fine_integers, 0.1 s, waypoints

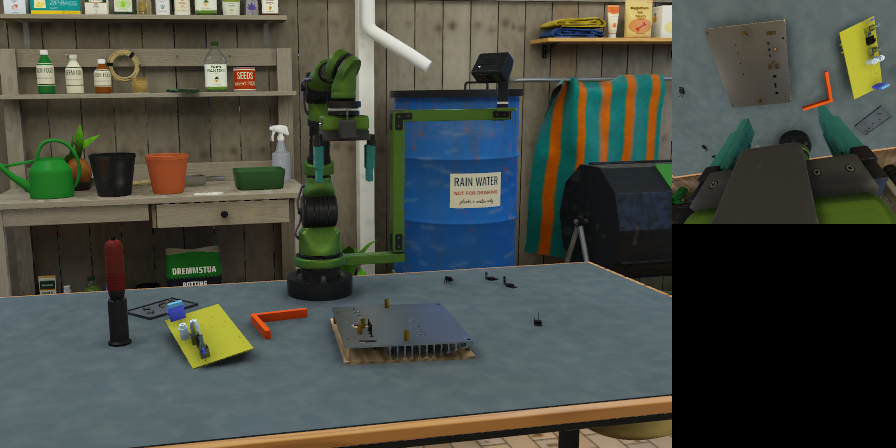R 361 -6 342, 0 0 -100, 0 -100 0, 94. Camera 1863 -316 510, -97 19 -17, 19 98 -1
36075,-638,34190,31391,-17,14,9400

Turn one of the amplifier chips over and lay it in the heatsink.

35914,190,34390,31391,-18,14,5400
